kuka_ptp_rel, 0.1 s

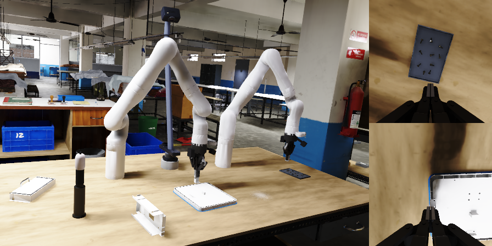R joints 40 35 -22 113 25 36 13, 296 2 72, 4 -1 -100, 100 4 4, 0. L joints -55 28 7 117 -6 35 46, 252 652 92, 0 -1 -100, 34 -94 1, 0. Camera 1456 -725 551, -86 47 -18, 47 88 8

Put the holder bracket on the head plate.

R: PTP_REL {A1 0.06, A2 0.09, A3 0.05, A4 -0.01, A5 0.05, A6 -0.08, A7 -0.07}
R: GRIP(0.0)
